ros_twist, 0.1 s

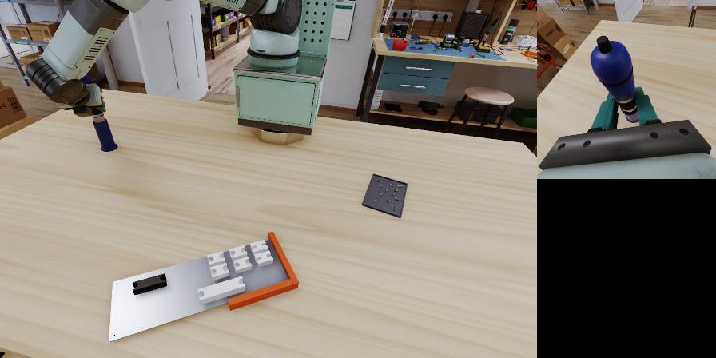R 266 -494 900, -69 -39 -61, -49 87 0, 32. Camera 897 161 1247, -77 -16 -61, -23 97 3

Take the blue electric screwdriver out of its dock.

twist: {linear: {x: 0.000, y: -0.005, z: 0.005}, angular: {x: 0.00, y: 0.00, z: 0.00}}
gripper: {position: 0.000}
